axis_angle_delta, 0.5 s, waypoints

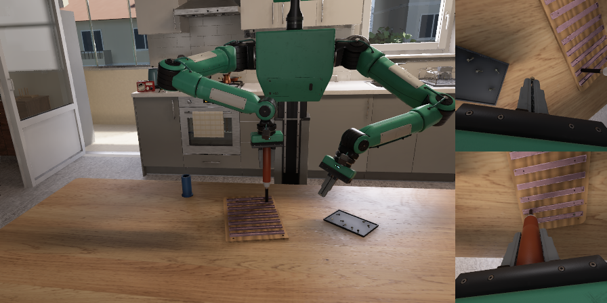R 467 -97 166, -2 0 -100, 21 -98 0, 29. L 523 101 87, 14 -48 -87, -48 -80 36, 2. Base. Camera 1617 -31 606, -93 -17 -32, -17 99 -4

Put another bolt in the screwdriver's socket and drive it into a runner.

right position: 0.0 0.0 -0.4; rotation: 0.93 -0.30 -0.21 0.2; gripper: 0.0
left position: 0.0 -3.8 -0.2; rotation: -0.42 -0.69 -0.59 40.4; gripper: 0.0
base: 0.0 0.0 0.0
